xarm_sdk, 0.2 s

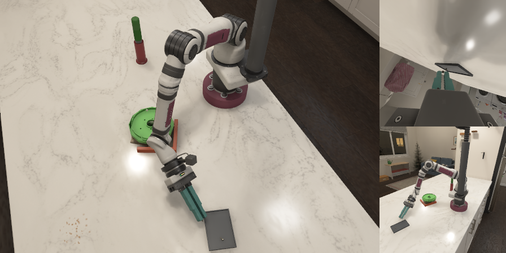R 297 433 41, -16 86 -48, -89 -34 -30, 6. Camera 464 763 943, -23 -56 -80, -92 39 -1
arm.set_servo_cartesian([296.5, 432.8, 40.8, -148.6, 55.5, -42.6])
arm.set_gripper_position(66)

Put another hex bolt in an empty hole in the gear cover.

arm.set_servo_cartesian([309.4, 411.1, 44.5, -142.3, 47.2, -35.7])
arm.set_gripper_position(47)
